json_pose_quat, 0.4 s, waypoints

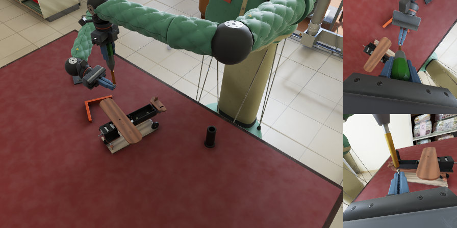R 681 -260 145, -20 97 -16, 98 21 0, 3. L 676 -243 327, 0 1 -100, -98 -21 0, 33. Camera 1254 583 1057, -51 -44 -74, -65 76 0
{"right": {"position": [0.681, -0.260, 0.145], "rotation": [0.505, -0.479, -0.590, -0.410], "gripper": 0.003}, "left": {"position": [0.676, -0.243, 0.327], "rotation": [0.003, -0.778, 0.628, 0.002], "gripper": 0.033}}

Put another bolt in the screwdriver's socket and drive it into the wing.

{"right": {"position": [0.681, -0.254, 0.151], "rotation": [0.505, -0.476, -0.590, -0.413], "gripper": 0.000}, "left": {"position": [0.675, -0.243, 0.329], "gripper": 0.020}}
